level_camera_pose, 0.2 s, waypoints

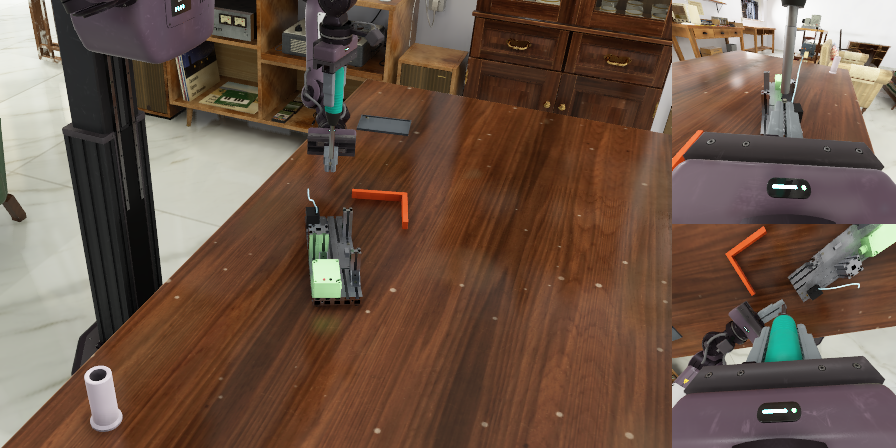R 21 579 1384, 0 100 0, -44 0 -90, 36. L 20 747 1394, -2 11 -99, -100 0 2, 2. Base. Camera 873, 2 54 84, 100 -4 0
R505645596500600500456500410036 L505687598498511401400500502002 B500500500

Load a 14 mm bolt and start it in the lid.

R505645596500600500456500410026 L505686599498511401400500502000
